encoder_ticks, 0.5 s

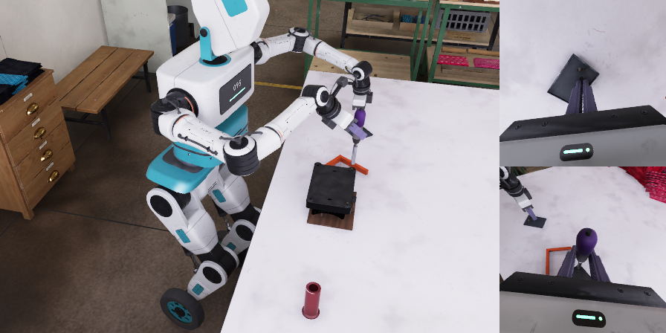R joints 93 20 -81 97 -104 58 -155, 529 112 1013, 39 59 -70, 84 -55 0, 29. L joints 52 78 -62 92 -105 79 -155, 428 524 778, 6 11 -99, -19 98 10, 4. Torso joints 299. Base. Camera 853 -1211 1883, -38 70 -61, 88 48 0
3104,2271,1131,3152,868,2708,283,29,2645,2940,1341,3099,859,2949,279,4,299,0,0,2048

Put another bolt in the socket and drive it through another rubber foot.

3113,2311,1142,3193,881,2721,289,0,2672,2946,1362,3112,879,3000,281,0,300,0,0,2048
